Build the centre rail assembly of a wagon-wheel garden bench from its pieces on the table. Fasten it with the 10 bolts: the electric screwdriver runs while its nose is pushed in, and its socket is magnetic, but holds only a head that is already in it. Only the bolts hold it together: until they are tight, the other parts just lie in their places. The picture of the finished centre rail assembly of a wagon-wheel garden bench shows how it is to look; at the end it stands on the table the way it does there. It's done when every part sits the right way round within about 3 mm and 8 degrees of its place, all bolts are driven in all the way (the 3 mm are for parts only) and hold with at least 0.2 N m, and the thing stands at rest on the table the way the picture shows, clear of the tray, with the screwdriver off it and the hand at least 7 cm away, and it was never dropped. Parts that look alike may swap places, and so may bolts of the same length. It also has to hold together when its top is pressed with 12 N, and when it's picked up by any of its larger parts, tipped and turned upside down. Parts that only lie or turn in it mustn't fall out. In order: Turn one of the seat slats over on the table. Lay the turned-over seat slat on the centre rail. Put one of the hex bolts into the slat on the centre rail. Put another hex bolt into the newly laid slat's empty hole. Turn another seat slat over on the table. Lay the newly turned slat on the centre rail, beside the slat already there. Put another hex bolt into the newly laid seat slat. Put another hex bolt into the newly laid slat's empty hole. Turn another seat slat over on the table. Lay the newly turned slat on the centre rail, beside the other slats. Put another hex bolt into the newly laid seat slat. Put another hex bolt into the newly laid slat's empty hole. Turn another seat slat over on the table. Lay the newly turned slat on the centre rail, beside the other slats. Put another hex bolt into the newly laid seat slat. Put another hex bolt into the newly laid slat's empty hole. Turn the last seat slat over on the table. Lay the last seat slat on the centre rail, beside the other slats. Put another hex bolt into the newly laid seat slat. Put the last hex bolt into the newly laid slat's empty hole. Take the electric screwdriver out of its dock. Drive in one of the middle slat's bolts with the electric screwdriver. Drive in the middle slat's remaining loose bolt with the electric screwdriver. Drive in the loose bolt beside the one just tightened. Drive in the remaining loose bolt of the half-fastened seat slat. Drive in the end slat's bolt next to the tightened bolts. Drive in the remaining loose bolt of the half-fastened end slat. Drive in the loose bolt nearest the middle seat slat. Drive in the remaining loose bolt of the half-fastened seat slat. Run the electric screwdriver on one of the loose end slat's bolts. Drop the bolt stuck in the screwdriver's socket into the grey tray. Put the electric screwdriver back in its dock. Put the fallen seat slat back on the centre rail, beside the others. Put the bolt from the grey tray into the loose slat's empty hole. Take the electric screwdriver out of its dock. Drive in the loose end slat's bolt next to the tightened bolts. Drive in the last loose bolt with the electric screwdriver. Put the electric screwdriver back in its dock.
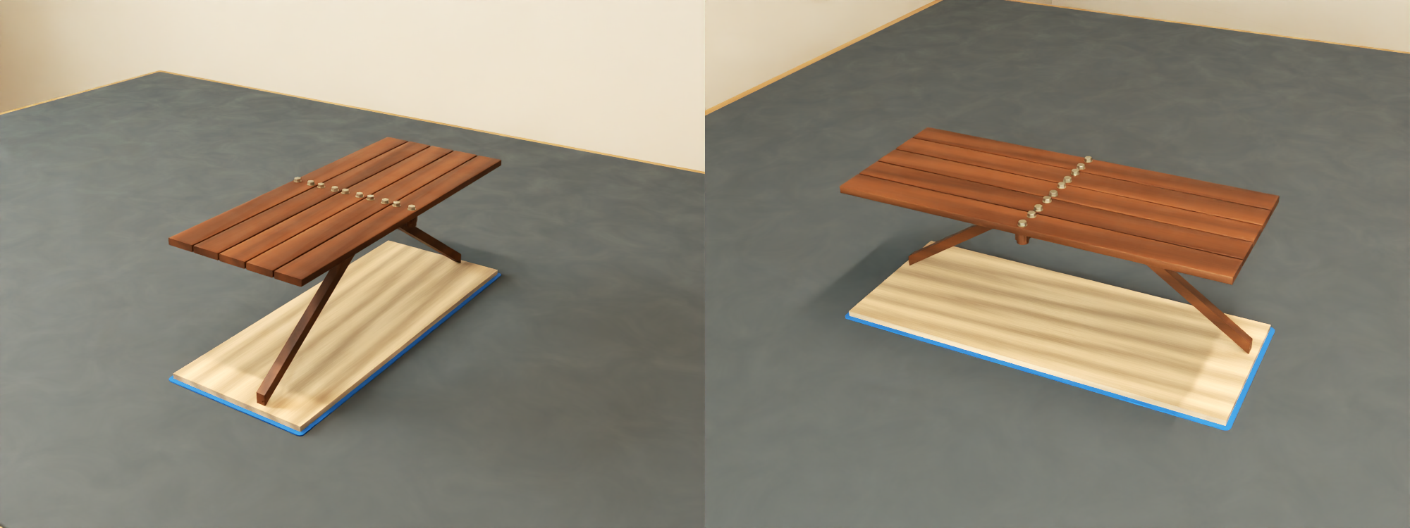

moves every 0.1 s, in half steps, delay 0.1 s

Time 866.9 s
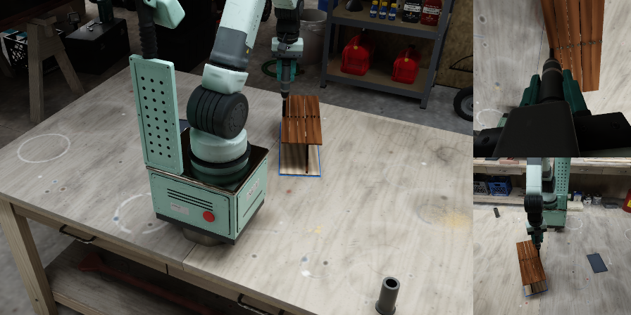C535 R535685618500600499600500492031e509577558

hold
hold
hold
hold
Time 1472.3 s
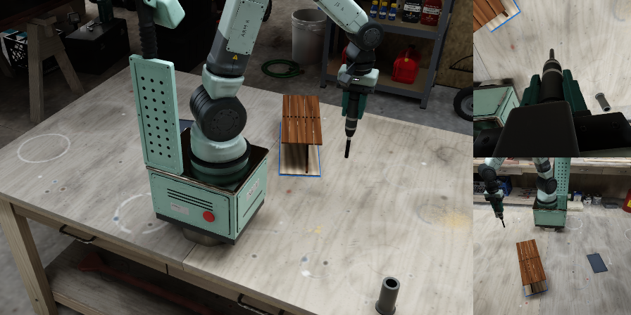C535 R574674540500600500592500461031e510567525

R517506389500512500500
R514508387498512498500
R514506383498510498500
R514502383500508500500
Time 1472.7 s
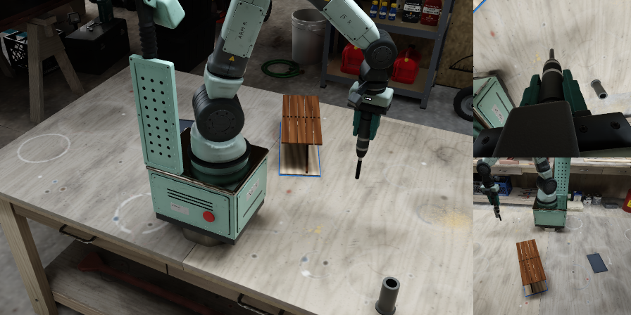C535 R578675517501600500588499453031e512567520

R514500383500508500500
R512498385500508500500
R512498387500506500500
R512500387500506500500
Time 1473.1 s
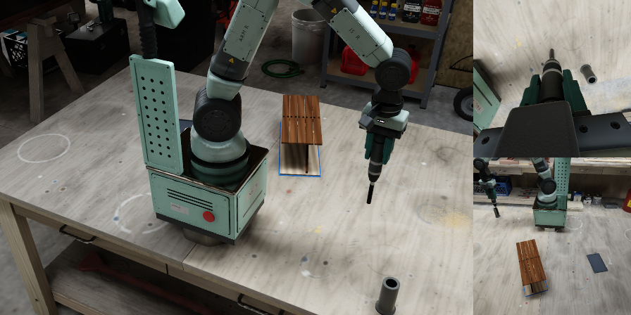C535 R581676490501600500585500447031e519570512

R510504386
R510508386498504500500
R510508388498504500500
R512512387500504500500
